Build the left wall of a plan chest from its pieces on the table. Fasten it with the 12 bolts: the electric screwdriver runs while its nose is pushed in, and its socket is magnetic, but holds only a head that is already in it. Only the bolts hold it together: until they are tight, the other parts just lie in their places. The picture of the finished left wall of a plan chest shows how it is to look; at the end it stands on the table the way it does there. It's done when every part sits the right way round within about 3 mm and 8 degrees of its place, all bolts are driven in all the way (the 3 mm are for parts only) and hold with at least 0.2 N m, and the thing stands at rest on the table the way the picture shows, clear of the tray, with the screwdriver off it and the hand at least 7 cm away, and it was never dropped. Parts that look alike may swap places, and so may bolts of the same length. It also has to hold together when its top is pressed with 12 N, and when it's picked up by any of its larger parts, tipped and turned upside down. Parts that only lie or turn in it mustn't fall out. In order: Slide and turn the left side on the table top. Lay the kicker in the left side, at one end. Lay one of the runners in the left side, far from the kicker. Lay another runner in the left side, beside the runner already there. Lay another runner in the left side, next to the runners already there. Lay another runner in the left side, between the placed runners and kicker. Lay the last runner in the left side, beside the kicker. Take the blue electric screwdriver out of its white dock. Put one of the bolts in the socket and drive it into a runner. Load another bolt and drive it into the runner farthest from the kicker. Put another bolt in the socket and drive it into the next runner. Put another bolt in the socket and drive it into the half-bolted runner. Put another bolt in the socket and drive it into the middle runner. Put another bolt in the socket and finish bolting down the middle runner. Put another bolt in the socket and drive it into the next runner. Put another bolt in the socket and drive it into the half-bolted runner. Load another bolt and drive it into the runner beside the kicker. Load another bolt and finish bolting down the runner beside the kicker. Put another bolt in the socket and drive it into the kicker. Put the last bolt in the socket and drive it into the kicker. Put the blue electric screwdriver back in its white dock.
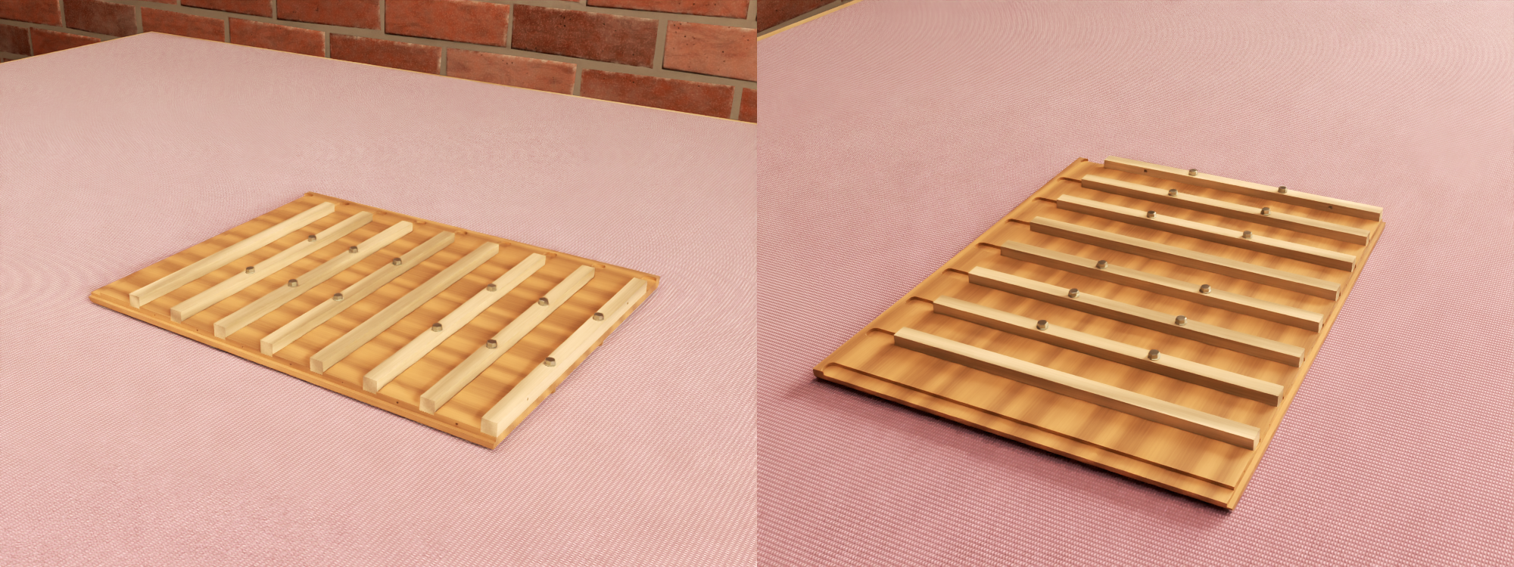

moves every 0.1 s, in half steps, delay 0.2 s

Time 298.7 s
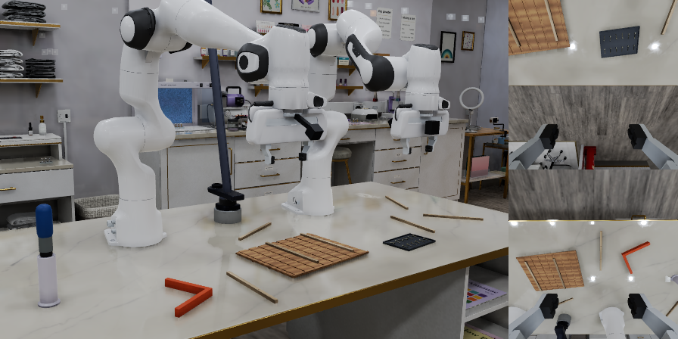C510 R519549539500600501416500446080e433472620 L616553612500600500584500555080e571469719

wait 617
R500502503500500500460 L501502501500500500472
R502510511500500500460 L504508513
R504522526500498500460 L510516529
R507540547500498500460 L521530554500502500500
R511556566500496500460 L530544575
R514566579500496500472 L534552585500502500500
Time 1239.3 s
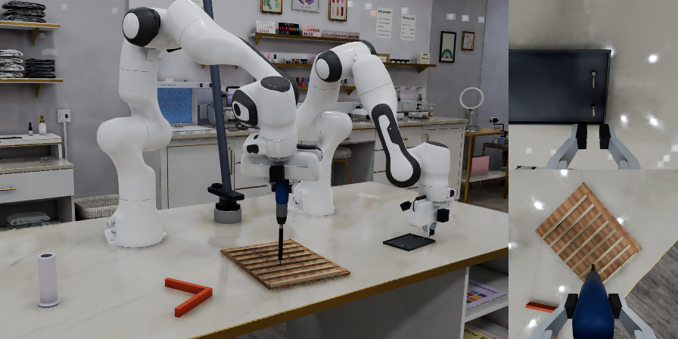C510 R519574575509594533596501472034e433470626 L641624649499600501576500565014e575488687

hold
hold
hold
hold
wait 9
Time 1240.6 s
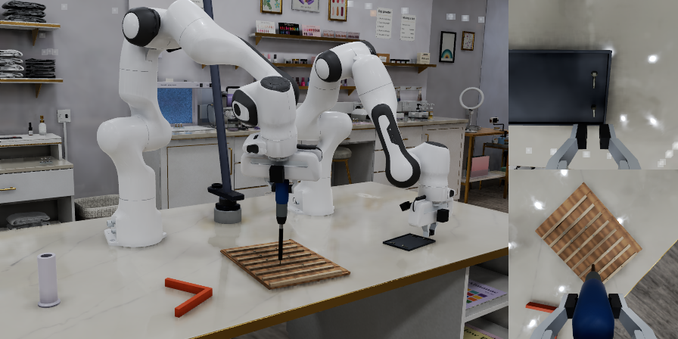C510 R519574575509594533596501472034e433470626 L641624649499600501576500565014e575488687

hold
hold
hold
hold
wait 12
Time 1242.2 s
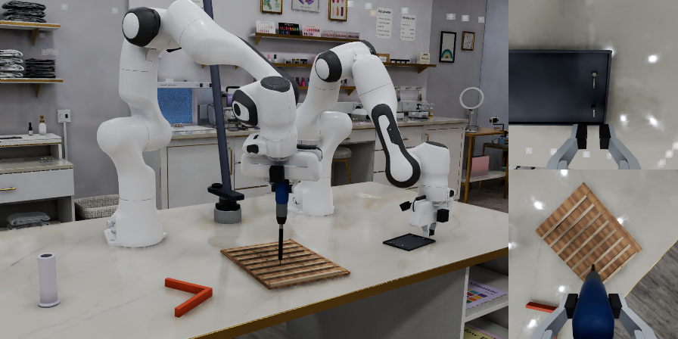C510 R519574575509594533596501472034e433470626 L641624649499600501576500565014e575488687

hold
hold
hold
hold
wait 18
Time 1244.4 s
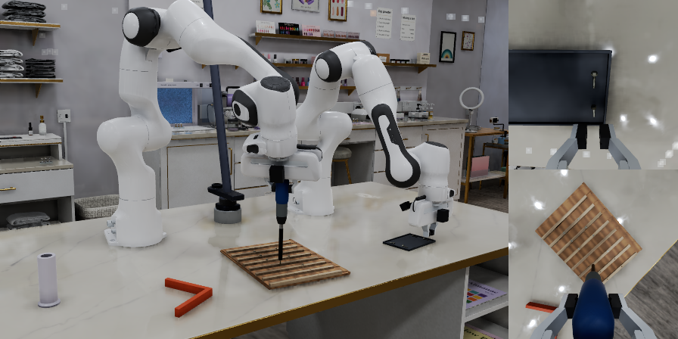C510 R519574575509594533596501472034e433470626 L641624649499600501576500565014e575488687

hold
hold
hold
hold
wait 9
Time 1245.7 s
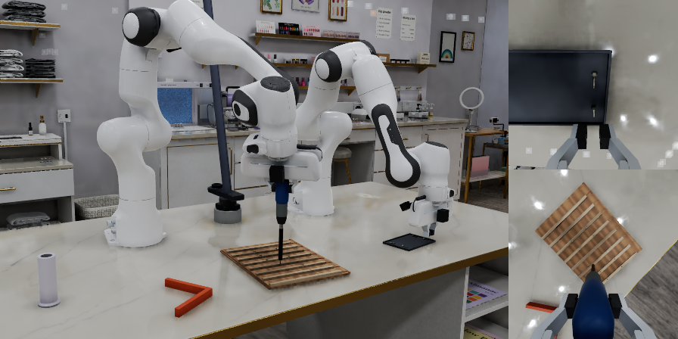C510 R519574575509594533596501472034e433470626 L641624649499600501576500565014e575488687

hold
hold
hold
hold
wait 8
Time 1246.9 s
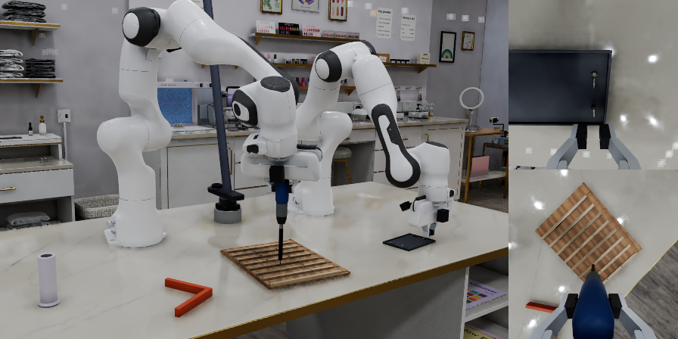C510 R519574575509594533596501472034e433470626 L641624649499600501576500565014e575488687

hold
hold
hold
hold
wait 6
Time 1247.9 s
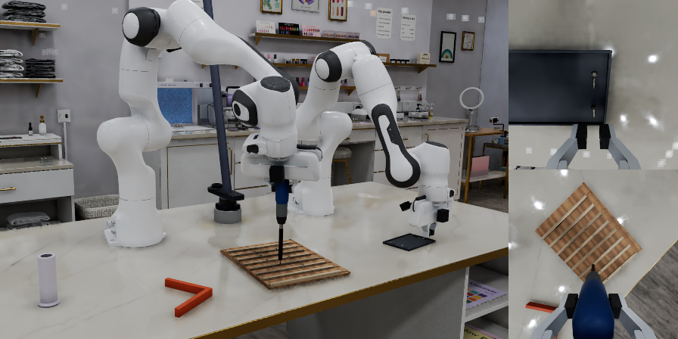C510 R519574575509594533596501472034e433470626 L641624649499600501576500565014e575488687

hold
hold
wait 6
L500500500501500499496
R500500500 L499500501505498493500
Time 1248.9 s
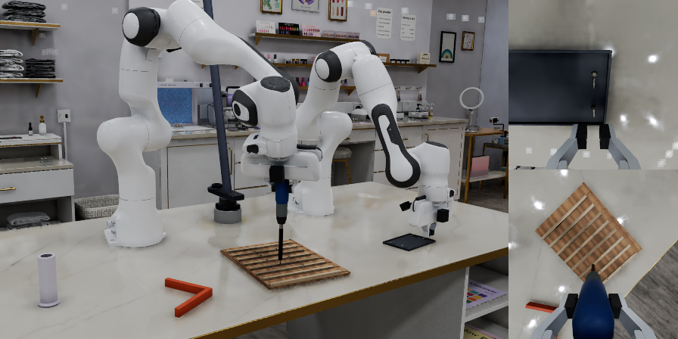C510 R519574575509594533596501472034e433470626 L641624649499600501576500565014e575488687

R501504499 L497504503511496488500
R500506497 L496506504515496484500
R500506497 L498508504515496484500
R500504497 L500506500509498489500
